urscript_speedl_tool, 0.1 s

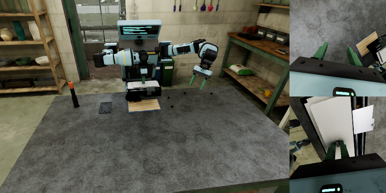R -12 616 1180, 0 100 -1, 13 -1 -99, 16. L 340 544 983, -33 91 -24, -79 -13 60, 62. Base. Camera 1593, 0 54 84, 100 0 0

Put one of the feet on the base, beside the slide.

speedl(in_tool([-0.001, 0.000, -0.084, 0.00, 0.00, 0.00]), a=5) # right
rq_move(218) # right
speedl(in_tool([0.000, 0.000, 0.000, 0.00, 0.00, 0.00]), a=5) # left
rq_move(110) # left
set_base([0.000, 0.000, 0.00])
